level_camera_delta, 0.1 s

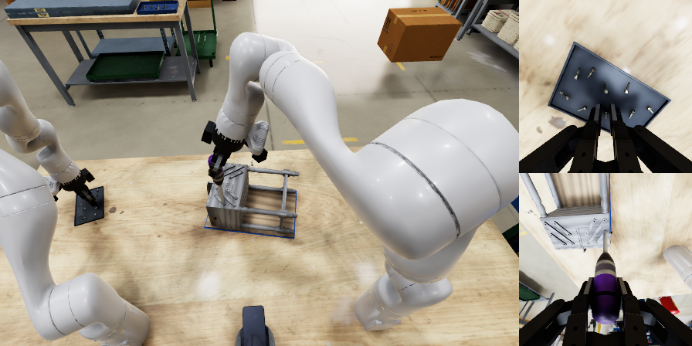R -108 497 435, -36 93 8, -19 1 -98, 33. L -613 793 525, 0 100 0, -78 0 63, 12. Camera 821, 0 77 63, 100 0 0

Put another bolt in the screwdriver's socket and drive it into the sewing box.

R501501500500500500489 L500502500500500500494
